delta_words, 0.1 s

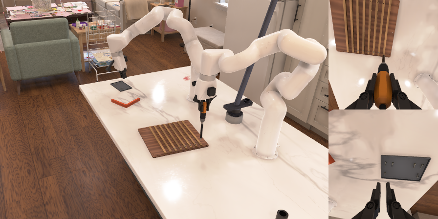R -260 867 2018, 22 98 5, -61 10 78, 11. L 211 744 1367, -2 100 1, 89 1 46, 27. Camera 1740, 1 49 87, 100 -2 0

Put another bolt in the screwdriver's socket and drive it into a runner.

R left 10 down 14 away 13 tipaway 3 cw 2 tipleft 1 open 1 L up 1 tipaway 0 close 25
